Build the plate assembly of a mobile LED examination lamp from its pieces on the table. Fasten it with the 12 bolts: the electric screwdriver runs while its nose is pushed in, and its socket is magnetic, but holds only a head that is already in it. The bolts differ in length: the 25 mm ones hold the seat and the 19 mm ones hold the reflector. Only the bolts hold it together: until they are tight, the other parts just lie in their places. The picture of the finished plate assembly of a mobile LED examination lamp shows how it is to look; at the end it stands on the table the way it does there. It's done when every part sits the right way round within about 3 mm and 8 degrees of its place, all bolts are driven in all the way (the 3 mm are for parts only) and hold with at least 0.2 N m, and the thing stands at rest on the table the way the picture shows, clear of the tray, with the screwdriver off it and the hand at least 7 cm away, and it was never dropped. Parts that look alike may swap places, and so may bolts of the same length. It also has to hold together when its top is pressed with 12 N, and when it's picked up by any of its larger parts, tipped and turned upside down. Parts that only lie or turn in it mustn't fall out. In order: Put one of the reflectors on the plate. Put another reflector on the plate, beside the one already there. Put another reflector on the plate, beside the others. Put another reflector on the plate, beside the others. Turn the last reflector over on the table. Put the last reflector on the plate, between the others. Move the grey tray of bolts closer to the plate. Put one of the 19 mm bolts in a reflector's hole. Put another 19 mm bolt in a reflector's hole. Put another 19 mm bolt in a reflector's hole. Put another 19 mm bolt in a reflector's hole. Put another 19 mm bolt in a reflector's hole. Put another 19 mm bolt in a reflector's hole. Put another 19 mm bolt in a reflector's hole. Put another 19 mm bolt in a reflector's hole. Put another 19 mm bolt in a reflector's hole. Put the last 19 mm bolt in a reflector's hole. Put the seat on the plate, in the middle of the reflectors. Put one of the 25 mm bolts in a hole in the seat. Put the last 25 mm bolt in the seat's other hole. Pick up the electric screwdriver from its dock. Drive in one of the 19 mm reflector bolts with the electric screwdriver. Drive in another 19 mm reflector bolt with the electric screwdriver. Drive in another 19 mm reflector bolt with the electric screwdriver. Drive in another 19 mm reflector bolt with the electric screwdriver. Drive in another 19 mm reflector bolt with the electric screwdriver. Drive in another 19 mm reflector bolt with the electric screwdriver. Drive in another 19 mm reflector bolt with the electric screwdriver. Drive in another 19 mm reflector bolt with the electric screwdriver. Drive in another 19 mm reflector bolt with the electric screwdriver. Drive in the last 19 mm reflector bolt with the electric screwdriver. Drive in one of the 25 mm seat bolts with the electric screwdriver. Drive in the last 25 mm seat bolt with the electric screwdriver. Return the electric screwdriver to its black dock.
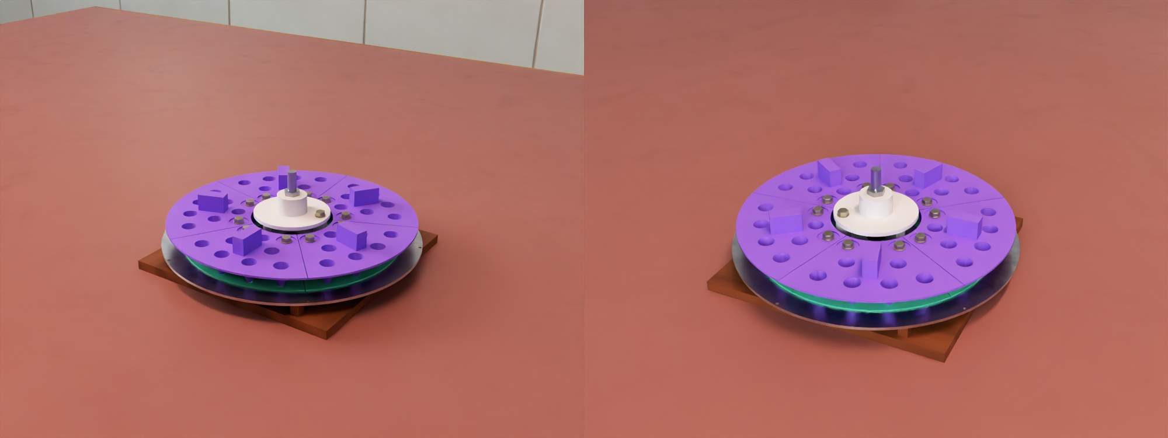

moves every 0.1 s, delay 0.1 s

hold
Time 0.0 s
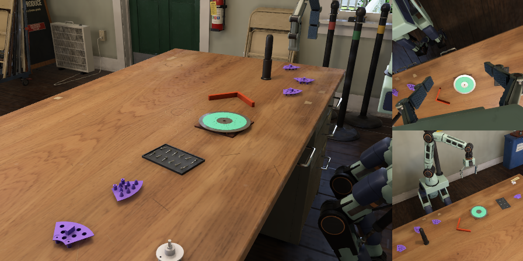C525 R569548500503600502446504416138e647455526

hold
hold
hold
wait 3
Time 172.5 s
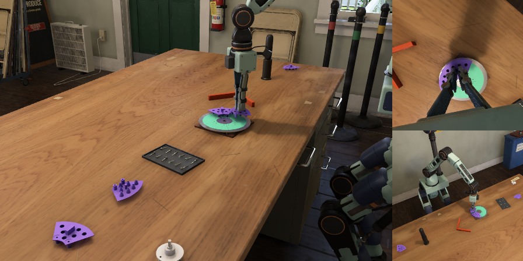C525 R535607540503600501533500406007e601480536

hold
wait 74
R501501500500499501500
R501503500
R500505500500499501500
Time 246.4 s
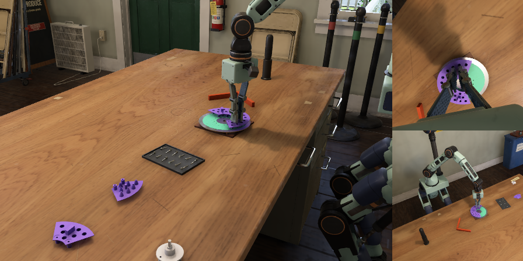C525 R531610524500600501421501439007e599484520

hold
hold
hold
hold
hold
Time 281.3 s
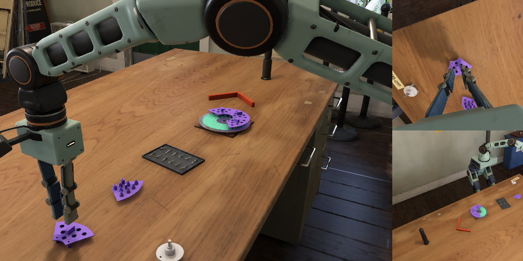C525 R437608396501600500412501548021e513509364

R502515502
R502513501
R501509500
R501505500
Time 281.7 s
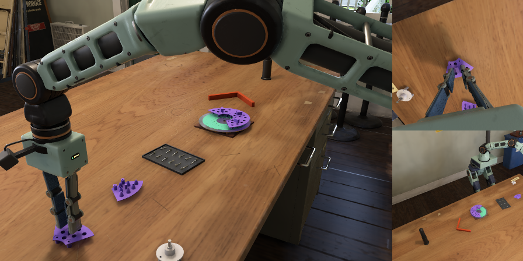C525 R437613397501600500412501548021e513512365

R500503500
hold
hold
hold
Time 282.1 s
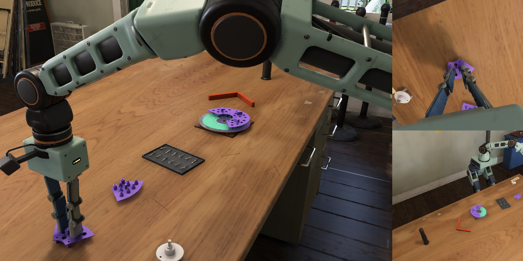C525 R437614397500600500412500548021e512512365

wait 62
R500500500500500501486
hold
hold
hold
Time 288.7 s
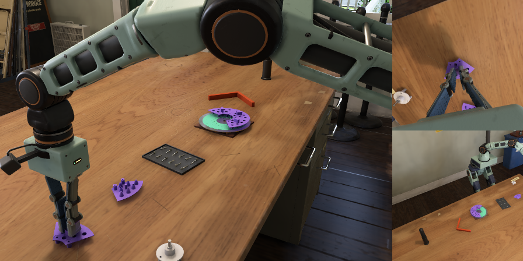C525 R437614397499600500412500548007e513511365

R500500500500500499497
hold
hold
hold
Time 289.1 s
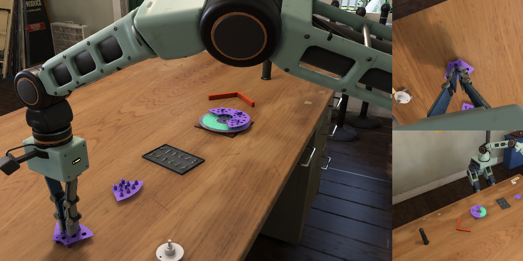C525 R437614397500600500412500548007e513512365

hold
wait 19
R500498500
R501496501
R501492501
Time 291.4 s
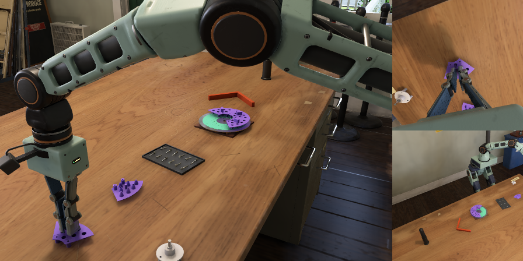C525 R437613397500600500412500548007e513511365

R500488500
R500483500
R501478499
R500476499
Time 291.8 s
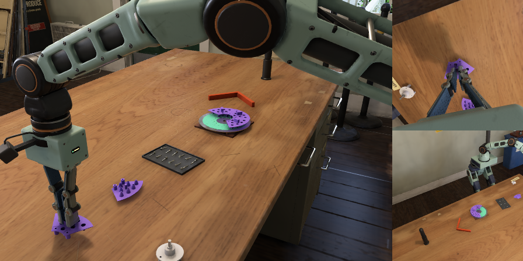C525 R438606397500600500412500548007e514507364

R499477499
R499481500
R500485500
R500491500
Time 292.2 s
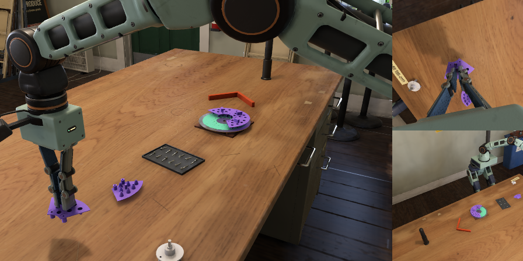C525 R437597397500600500412500548007e516504364

hold
hold
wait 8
B500498500
B500496500
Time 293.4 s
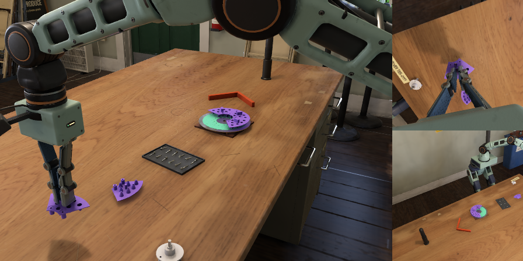C525 R437596397500600500412500548007e516504365

B501492500
B501489500
B501485500
B501482500
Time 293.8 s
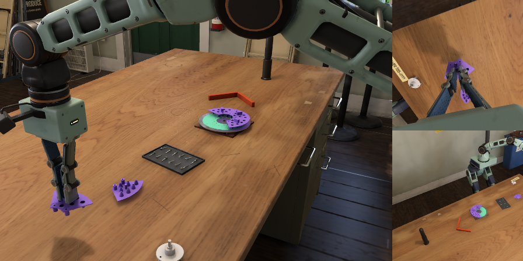C525 R439596401500600500412500548007e518504369

B502479500
B502476500
B502474500
B502471499
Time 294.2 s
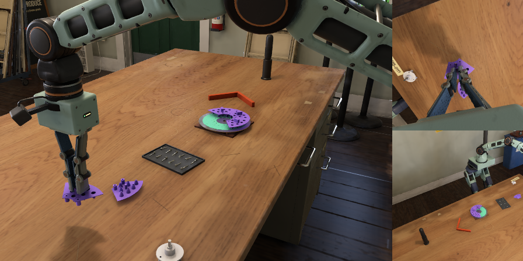C525 R442596409500600500412500548007e522504378

B502469499
B502467500
B502466500
B503464500
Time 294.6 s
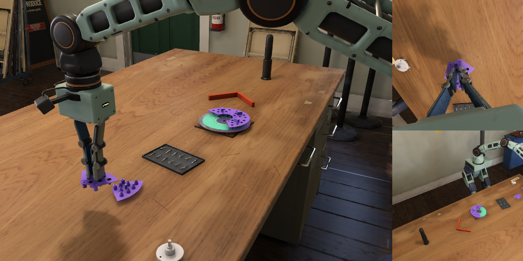C525 R448596422500600500412500548007e527504392

B503463500
B503462500
B503462499
B503461499
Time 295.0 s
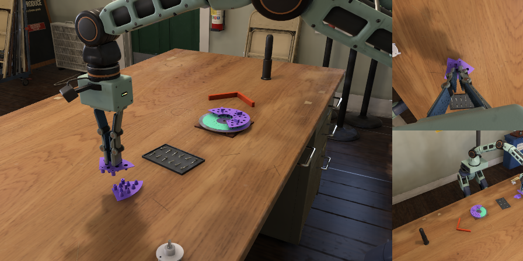C525 R454596437500600500412500548007e534504407

B503461500
B503462500
B502463500
B502463500
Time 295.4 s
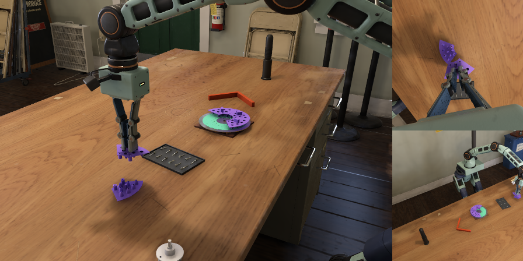C525 R461596453500600500412500548007e540504423

B503464500
B503466499
B502469499
B502470500
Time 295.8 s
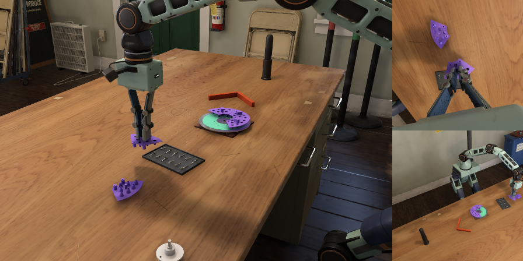C525 R467596468500600500412500548007e546504437

B502472500
B502475500
B502478500
B502480500
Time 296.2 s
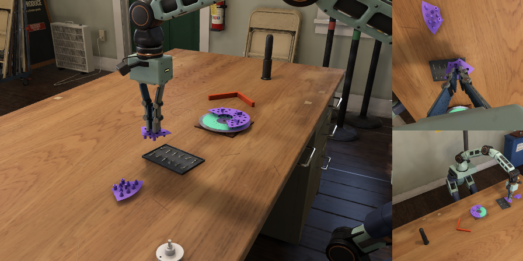C525 R472596479500600500412500548007e550504447

B501483500
B501487500
B500490500
B500494500
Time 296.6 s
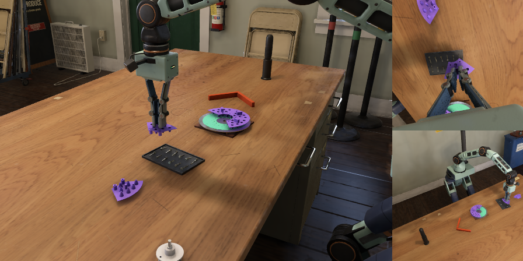C525 R474596485500600500412500548007e553504453

B500497500
hold
hold
hold
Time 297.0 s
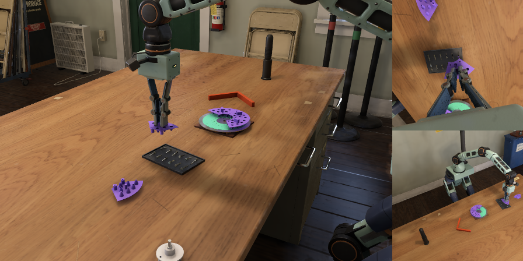C525 R475596486500600500412500548007e553504453

hold
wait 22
R501499502500498500500
R503496505500495500500
R507491510500490500500
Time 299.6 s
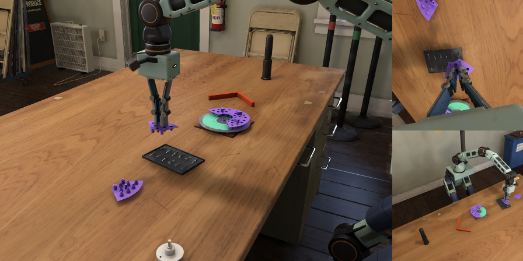C525 R475596487500600500411500546007e554503454

R511487516500484500500
R515486521500479500500
R517485525500475500500
R518486527499472500500
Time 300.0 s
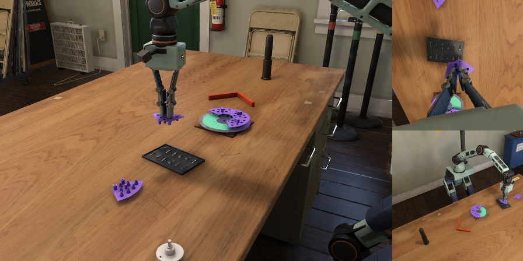C525 R480591494500600500402500521007e558496459

R519490528500472499500
R519495528500472499500
R518499527500472500500
R519502528500472500500
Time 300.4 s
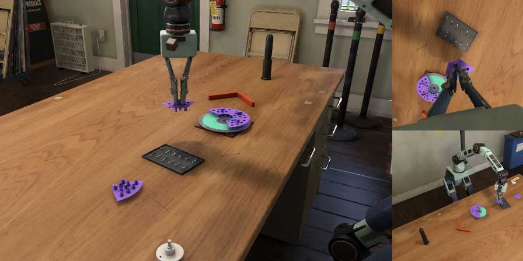C525 R490587508500600500404500473007e563491466

R519503529500472500500
R519506529500472500500
R520508528500471500500
R519512527500471500500
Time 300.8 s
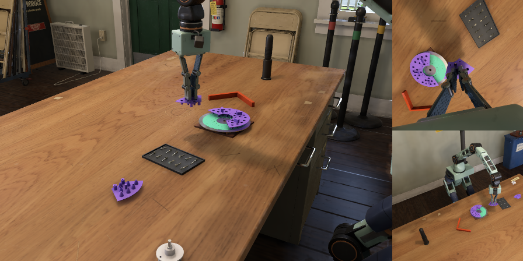C525 R497589519500600500420500440007e567489475

R519517528500471499500
R517522526500473500500
R515524524500476500500
R513524519500480500500
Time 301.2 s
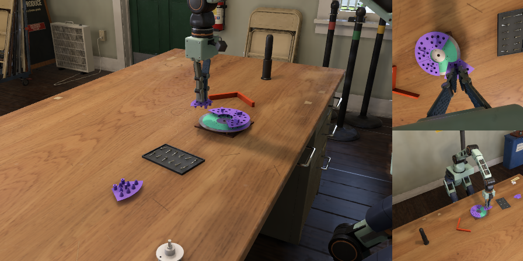C525 R505597531500600500452500412007e569492484

R510523514500485500500
R506517508500491500500
R503512504501496500500
R500506501
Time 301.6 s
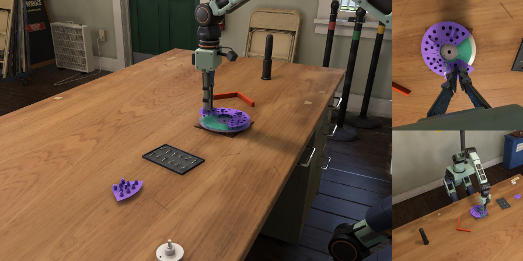C525 R509606536501600500470500404007e570495488

hold
R500500500500500500500
hold
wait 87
R499500501
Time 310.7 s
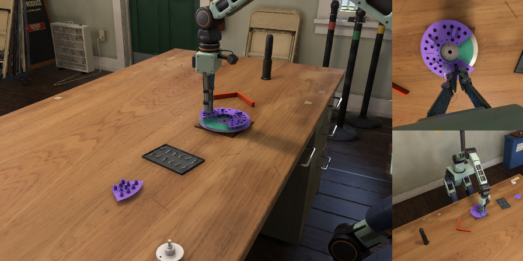C525 R509607536501600500471501404007e569495488

R498500502500499500500
R498502503
R499504503500499500500
R500505502
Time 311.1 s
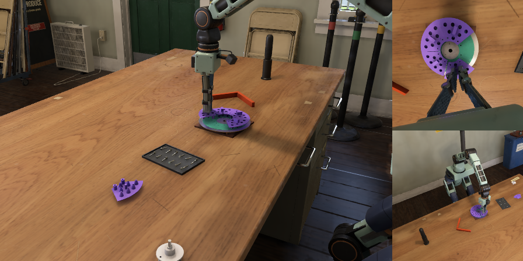C525 R508608537501600500472501404007e569497489

R501506501
R501506500
R501504500
R502502500
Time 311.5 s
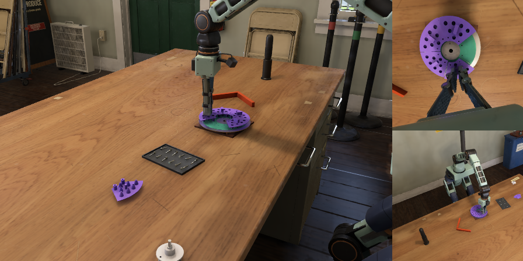C525 R509610537501600500472501404007e569498490

R502502500
R502501500
hold
hold
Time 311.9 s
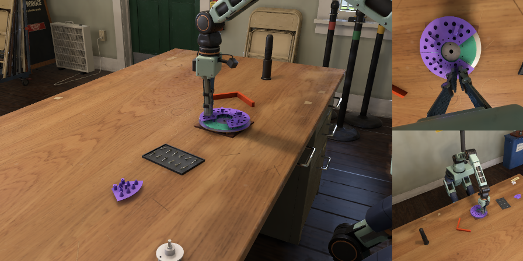C525 R509610537501600500472501404007e569497490

R500501500500499500500
hold
hold
hold
hold
